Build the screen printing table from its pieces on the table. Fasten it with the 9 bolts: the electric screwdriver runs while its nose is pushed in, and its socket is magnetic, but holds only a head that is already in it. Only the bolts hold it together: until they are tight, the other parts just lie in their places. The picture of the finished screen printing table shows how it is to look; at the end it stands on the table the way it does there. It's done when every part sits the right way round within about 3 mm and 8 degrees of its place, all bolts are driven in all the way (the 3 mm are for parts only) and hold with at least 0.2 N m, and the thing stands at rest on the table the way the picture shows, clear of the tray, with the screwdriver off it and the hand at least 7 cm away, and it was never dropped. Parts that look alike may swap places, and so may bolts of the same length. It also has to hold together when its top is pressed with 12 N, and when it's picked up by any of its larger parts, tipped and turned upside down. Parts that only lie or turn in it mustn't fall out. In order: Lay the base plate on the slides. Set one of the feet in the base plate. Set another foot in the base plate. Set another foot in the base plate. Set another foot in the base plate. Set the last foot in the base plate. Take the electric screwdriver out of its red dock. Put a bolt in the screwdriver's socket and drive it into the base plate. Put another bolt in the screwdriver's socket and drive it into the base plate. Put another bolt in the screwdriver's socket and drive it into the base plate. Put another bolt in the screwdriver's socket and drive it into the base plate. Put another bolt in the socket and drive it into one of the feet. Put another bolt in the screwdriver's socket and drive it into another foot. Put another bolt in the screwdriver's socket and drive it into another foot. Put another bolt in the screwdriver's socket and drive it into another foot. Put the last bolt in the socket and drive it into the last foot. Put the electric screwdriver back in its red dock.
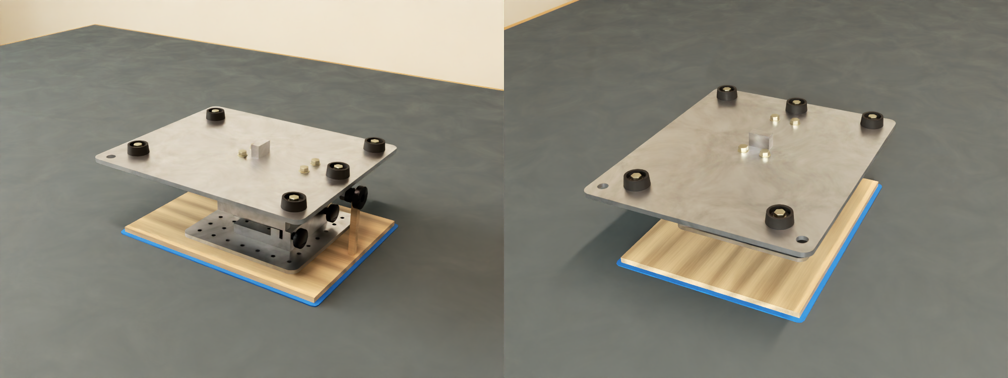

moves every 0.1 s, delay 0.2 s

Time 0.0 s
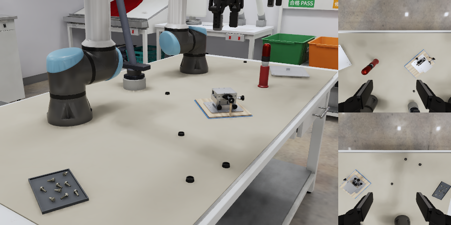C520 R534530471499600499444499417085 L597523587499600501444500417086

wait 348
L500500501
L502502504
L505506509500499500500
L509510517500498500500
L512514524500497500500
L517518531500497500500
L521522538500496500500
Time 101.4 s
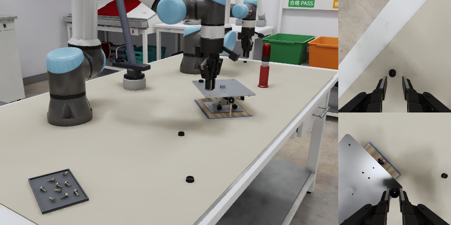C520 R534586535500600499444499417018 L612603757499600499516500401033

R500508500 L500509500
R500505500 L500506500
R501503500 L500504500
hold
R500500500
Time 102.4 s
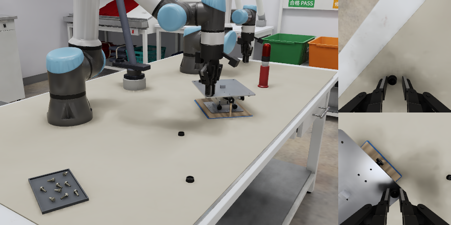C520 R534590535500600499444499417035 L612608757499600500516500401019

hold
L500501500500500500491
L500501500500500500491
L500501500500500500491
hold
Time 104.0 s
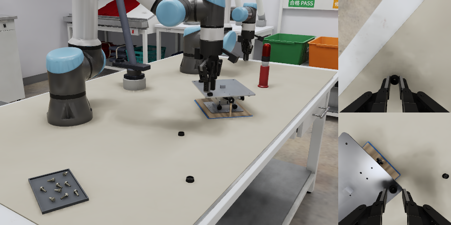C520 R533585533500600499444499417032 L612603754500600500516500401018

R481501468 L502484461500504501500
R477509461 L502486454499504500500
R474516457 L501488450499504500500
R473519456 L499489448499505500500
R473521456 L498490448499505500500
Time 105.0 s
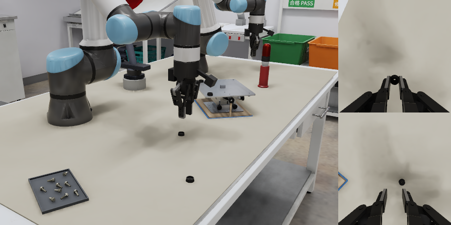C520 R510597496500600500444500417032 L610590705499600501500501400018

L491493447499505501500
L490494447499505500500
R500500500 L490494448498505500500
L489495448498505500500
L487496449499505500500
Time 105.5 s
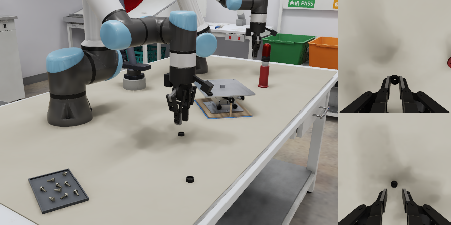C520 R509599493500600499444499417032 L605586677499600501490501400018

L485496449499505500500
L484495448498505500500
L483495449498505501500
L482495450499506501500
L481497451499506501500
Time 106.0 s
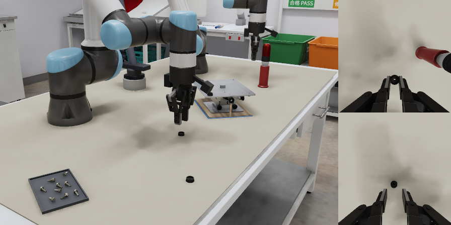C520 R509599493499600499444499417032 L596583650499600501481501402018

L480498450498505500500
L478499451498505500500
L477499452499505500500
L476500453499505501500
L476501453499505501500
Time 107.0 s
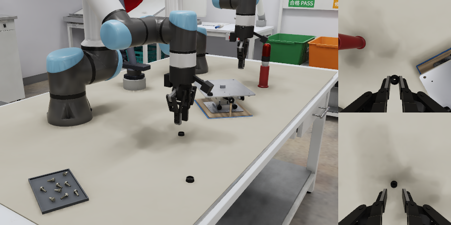C520 R509599493499600499444499417032 L569582598500600502462502408018

L475504466499503501500
L480503473499503501500
L487503481
L492502489499501501500
hold
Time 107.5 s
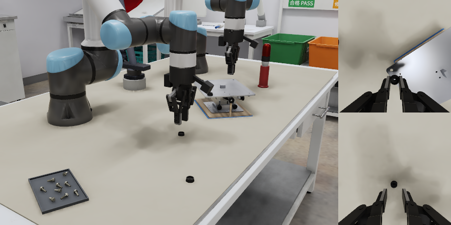C520 R509599493499600499444499417032 L559584584500600502457501410018

hold
hold
hold
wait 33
R500503500 L500501500
R500506501 L501503499
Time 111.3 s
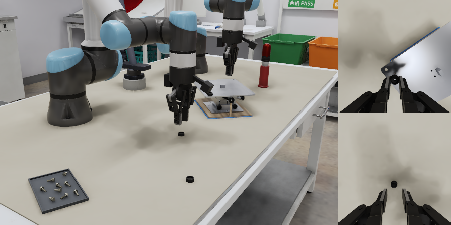C520 R509599493500600499444499417032 L558584583499600501457501410018

R500510501 L501505499
R501512500 L500506500
R501514500 L500507500
R500515501 L500508500
R500512501 L500507500
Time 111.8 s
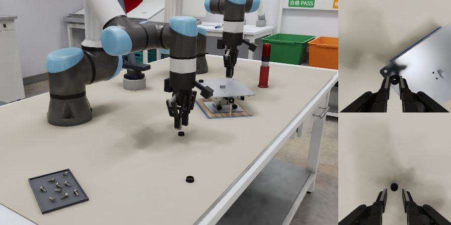C520 R509604494499600499444499417032 L559587583499600501457501410018

R500508500 L500506500
R500505500 L500504500
R500503500 L500502500
hold
hold
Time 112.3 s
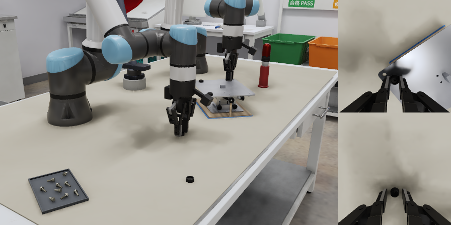C520 R509608494499600499444499417032 L559589583499600501457501410018

R500500500500500500486 L500500500500500500515
L500500500500500500504
hold
hold
R500501500500500500497
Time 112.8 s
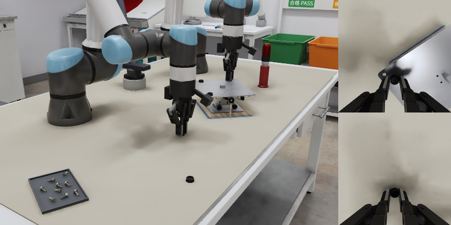C520 R509608494499600499444499417019 L559589583499600501457501410023

hold
R500501500500500500491
R500501500500500500491
R500501500500500500491 L500500500500500500510
hold
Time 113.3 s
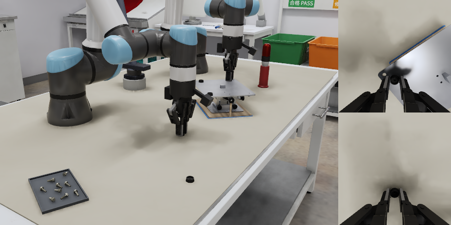C520 R509608494499600499444499417018 L559589583499600501457501410022

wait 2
R500500500
R500497500 L500497500
R501493500 L500493500
R503488502 L501486501
R507484506 L503481503
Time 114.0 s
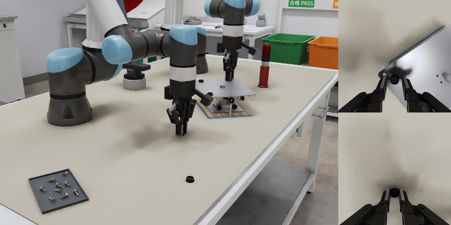C520 R509608494499600499444499417018 L559589583499600501457501410032

R512481512 L508474507500499500500
R518480518 L514470513500497500500
R525479526 L520468520500496500500
R531479533 L525469525501496500528
R534480536 L529470529501495500500
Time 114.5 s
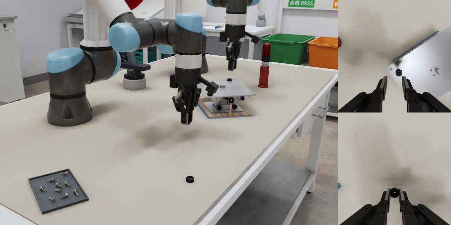C520 R516598500499600498444498417018 L563576587499600500459500409032

R534482536 L532472532501495500500
R534484536 L535475533501494500500
R535487538 L537478534501494500500
R535490538 L537483535501494500500
R534491536 L537487537501494500500
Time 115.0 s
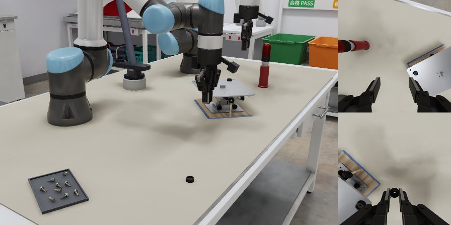C520 R534588519499600498444498417018 L580561603499600500468500405060

R530493532 L536492538501494500500
R524495526 L534496536501494499500
R517496518 L529500532501495499500
R511497510 L524503525501496500500
R505499504 L517504517501497500500
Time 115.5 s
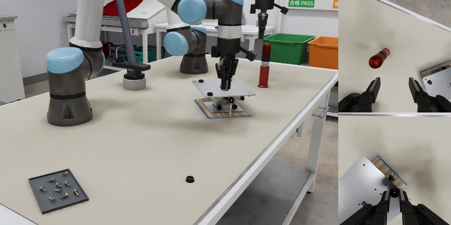C520 R550584536500600498444498417018 L598556622499600500479500402060

R502500501501500500500 L511504511501498499500
L505502505
hold
hold
hold
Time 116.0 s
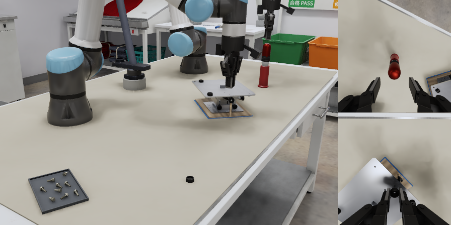C520 R552584538500600499444499417018 L605557629499600500483500402060

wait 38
R500501500
hold
R500503500
R501505500
R501508500
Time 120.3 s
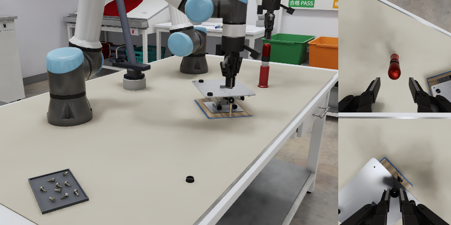C520 R552585538500600499444499417018 L605557629500600501483501402060

R500509500
R500509500
R500507500
R500505500
R500503500
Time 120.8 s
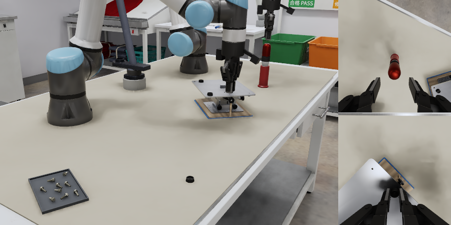C520 R552589538500600499444499417018 L605557629500600501483501402060

R500502501500500500514
R500501501500500500504
R500500500
hold
hold
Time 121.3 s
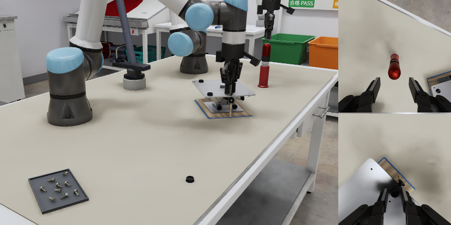C520 R552590538500600499444499417022 L605557629500600501483501402060

hold
hold
hold
R500500500500500500510
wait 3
R500498500
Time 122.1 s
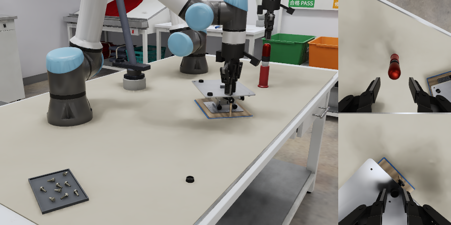C520 R552589538500600499444499417032 L605557629500600501483501402060

R500496500
R499491499
R499487497
R497485491
R493486483
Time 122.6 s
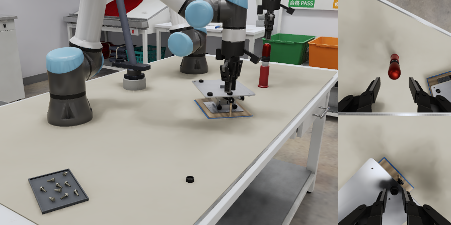C520 R552586537500600499444499417032 L605557629499600501483501402060

R489490473
R487496464
R484502457
R483503452
R482505451
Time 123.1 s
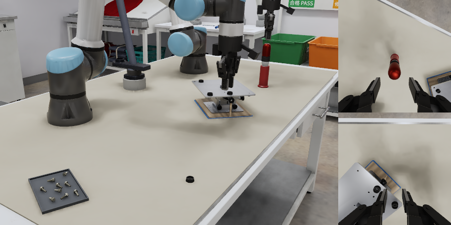C520 R545582521500600500444500417032 L605557629499600501483500402060

R482507450
R482508450
R483508449
R484507449
R484508449
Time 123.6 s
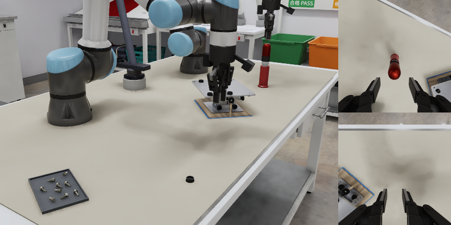C520 R536586495500600500444500417032 L605557629499600501483500402060

R483508450
R483508450
R483508450
R483510451
R483511451
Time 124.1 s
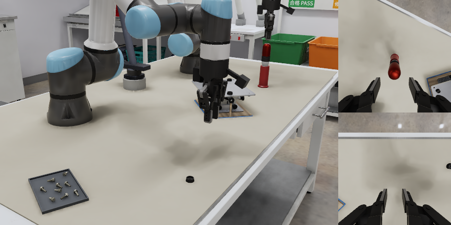C520 R526590467499600500444500417032 L605557629500600501483500402060

R483511451
R483511451
R482511452
R484509456
R486508463
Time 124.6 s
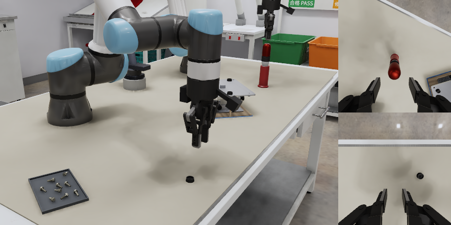C520 R517596441499600500444500417032 L605557629500600501483500402060

R490506472
R493505481
R497503490
R499501496
hold
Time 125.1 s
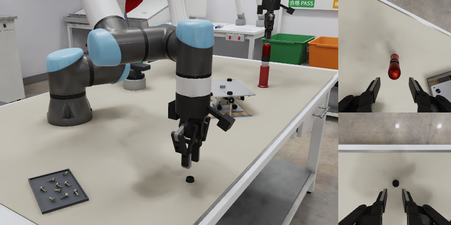C520 R511599428499600500444500417032 L605557629500600501483501402060

hold
hold
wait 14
R500502500
R500505500
R501509500
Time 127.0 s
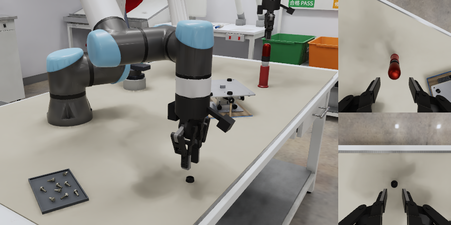C520 R511599427499600500444499417032 L605557629500600501483501402060

R501512500
R501515500
R501515500
R500513500
R500510501
